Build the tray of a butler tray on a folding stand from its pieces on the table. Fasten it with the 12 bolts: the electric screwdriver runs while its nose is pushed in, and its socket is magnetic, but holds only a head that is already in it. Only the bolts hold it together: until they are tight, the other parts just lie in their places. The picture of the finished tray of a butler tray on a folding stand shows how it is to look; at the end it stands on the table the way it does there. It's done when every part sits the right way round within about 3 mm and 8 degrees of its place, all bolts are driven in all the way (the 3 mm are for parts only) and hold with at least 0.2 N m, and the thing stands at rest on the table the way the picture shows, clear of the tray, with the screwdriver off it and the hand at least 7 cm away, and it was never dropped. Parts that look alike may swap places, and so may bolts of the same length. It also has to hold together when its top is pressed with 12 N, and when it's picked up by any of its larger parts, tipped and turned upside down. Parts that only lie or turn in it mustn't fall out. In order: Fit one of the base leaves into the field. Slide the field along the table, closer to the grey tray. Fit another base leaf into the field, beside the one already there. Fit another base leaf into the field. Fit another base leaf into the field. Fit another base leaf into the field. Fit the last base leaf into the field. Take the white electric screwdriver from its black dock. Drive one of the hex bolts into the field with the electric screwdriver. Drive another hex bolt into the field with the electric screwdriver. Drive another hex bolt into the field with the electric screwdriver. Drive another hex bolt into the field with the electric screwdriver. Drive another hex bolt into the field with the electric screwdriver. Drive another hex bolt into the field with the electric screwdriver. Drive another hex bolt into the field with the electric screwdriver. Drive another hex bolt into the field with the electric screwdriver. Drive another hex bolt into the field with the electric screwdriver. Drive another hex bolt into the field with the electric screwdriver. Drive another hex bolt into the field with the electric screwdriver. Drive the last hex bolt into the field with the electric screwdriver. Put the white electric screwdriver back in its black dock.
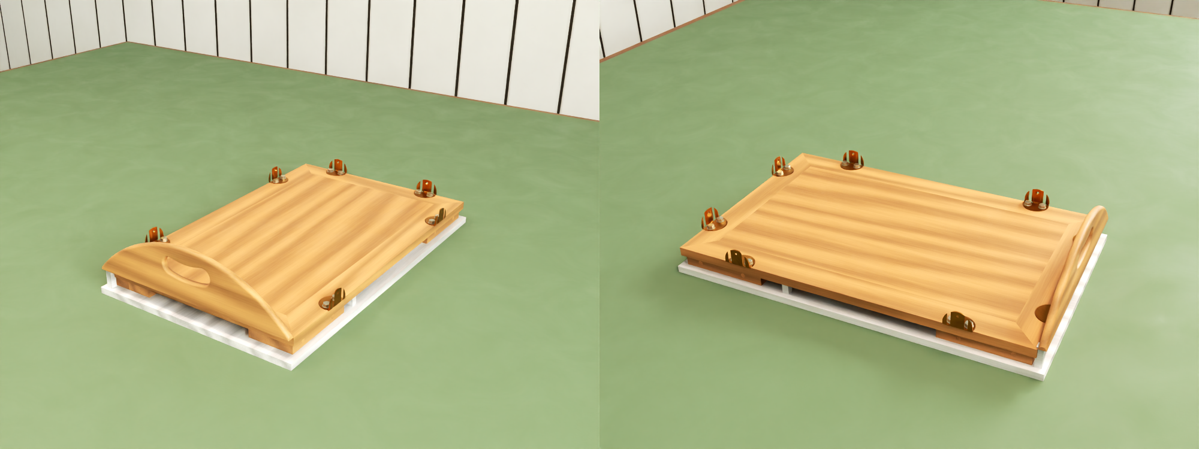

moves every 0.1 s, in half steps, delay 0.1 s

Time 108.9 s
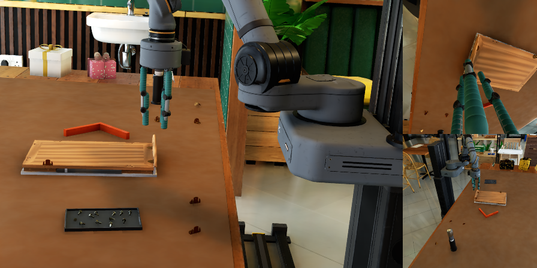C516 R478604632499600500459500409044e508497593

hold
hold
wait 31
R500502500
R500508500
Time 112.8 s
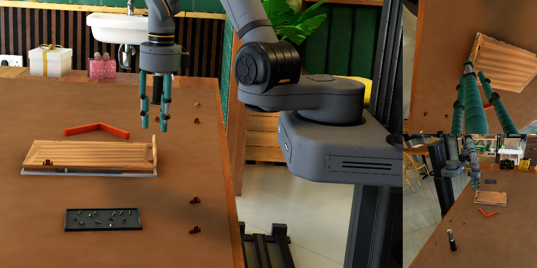C516 R478607632500600500459500409044e507498594

R500540500
R501536499
R501528501
R500520500
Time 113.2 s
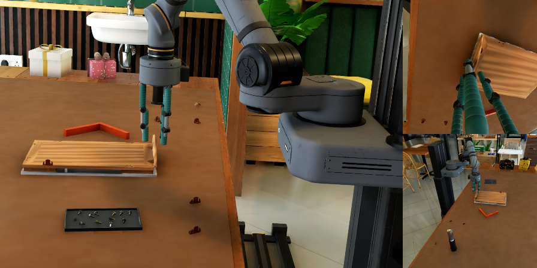C516 R478615632500600500459500409044e505503596

R499510499
hold
hold
R500500500500500500460
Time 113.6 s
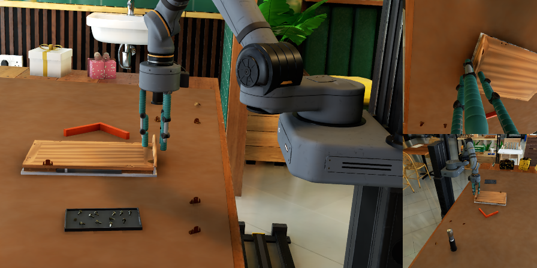C516 R478618632500600500459500409044e504504597

R500500500500500500460
R500500500500500500460
R500500500500500500462
hold
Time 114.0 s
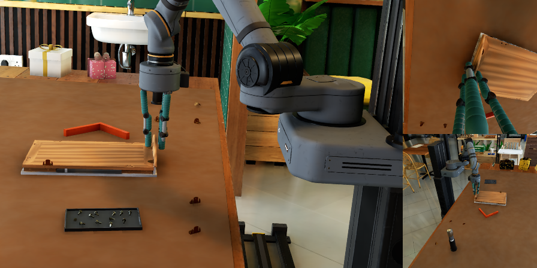C516 R478618632500600500459500409024e504504597

hold
hold
hold
hold
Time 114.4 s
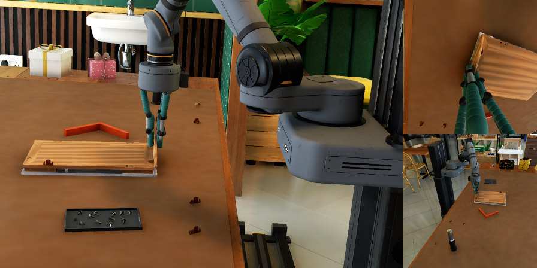C516 R478618632500600500459500409012e504504597

hold
hold
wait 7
R507500502500498500500
R513500502500496500500
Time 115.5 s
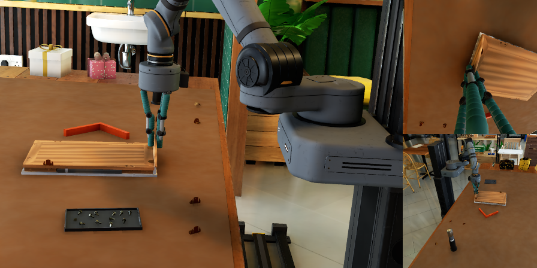C516 R478618632500600500459500409011e504504597

R523500504499490499500
R534502507499484499500
R545502507499478499500
R554504505500472497500
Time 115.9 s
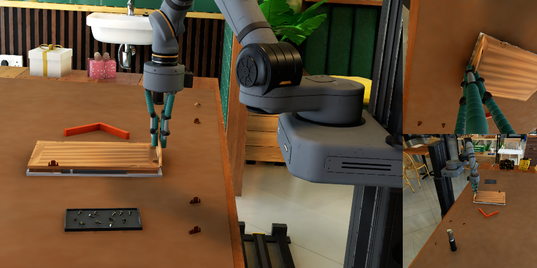C516 R481618632498600500464499407011e507503597

R555504503500468497500
R559504502500464497500
R558502501499466499500
R551502499499470496500
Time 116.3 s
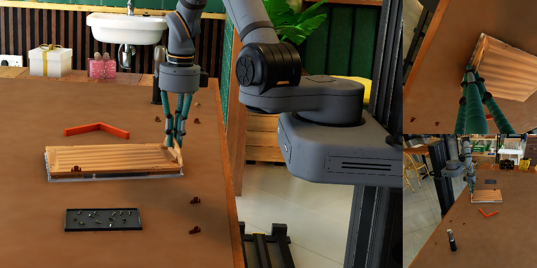C516 R491618634498600501483501401012e512500598

R538500500499474496500
R526500498499480499500
R514500498499488499500
R507500499500492497500
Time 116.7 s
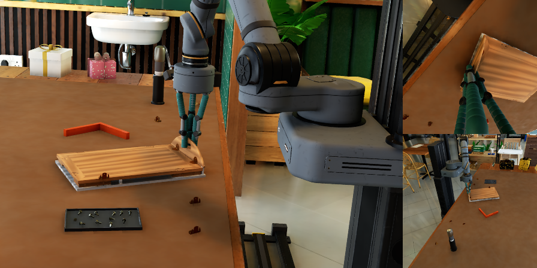C516 R499618634499600500498500400012e516499599

hold
hold
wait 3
R501500499500494500520
hold
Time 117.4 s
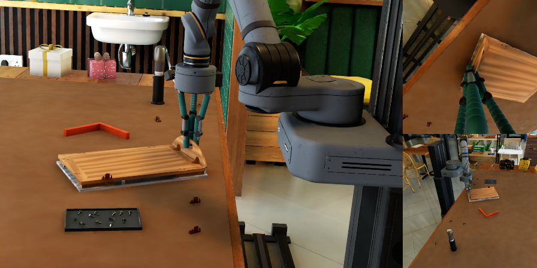C516 R499618634499600500499500400012e516499599

hold
hold
hold
R501500499500496497500
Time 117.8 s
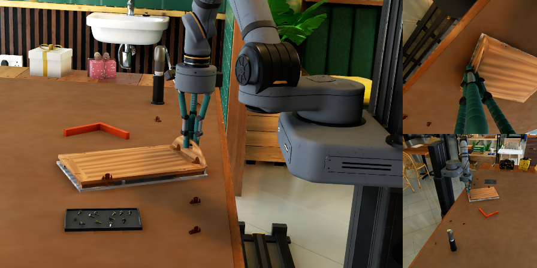C516 R500618634499600500500500400014e516499599

hold
hold
hold
R500496500
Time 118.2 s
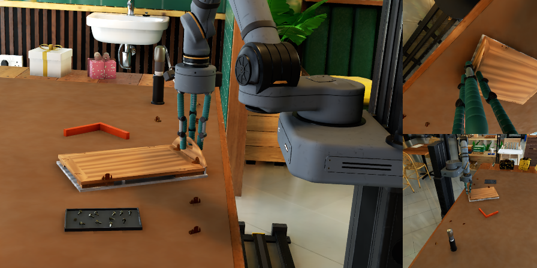C516 R500618633500600500502500400032e516499599

R499490501
R499476501
R500464500
R500458500
